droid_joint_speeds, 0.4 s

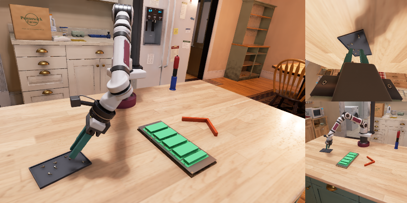R joints 28 54 82 -60 58 -85, 370 -342 52, -21 -50 -84, 95 -31 -6, 22. Camera 863 -447 431, -73 56 -39, 58 81 9

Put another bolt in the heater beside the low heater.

[0.18, 0.27, -0.25, -0.63, 0.12, 0.41, 0.72]
